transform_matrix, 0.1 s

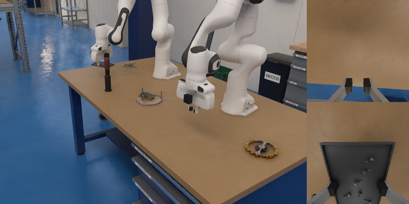R 450 -577 104, 0 -1 -100, -91 -42 0, 70. L 481 470 151, 0 0 -100, -10 100 0, 20. Camera 1313 1358 713, -52 -76 -40, -83 56 2
right matrix: 0.416 -0.909 0.002 0.450 -0.909 -0.416 -0.008 -0.577 0.008 0.002 -1.000 0.104; gripper: 0.070
left matrix: -0.995 -0.099 0.002 0.481 -0.099 0.995 -0.002 0.470 -0.002 -0.002 -1.000 0.151; gripper: 0.020

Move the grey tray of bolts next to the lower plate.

right matrix: 0.418 -0.908 0.000 0.473 -0.908 -0.418 -0.011 -0.560 0.010 0.004 -1.000 0.155; gripper: 0.080
left matrix: -0.995 -0.099 0.002 0.481 -0.099 0.995 -0.001 0.470 -0.001 -0.001 -1.000 0.151
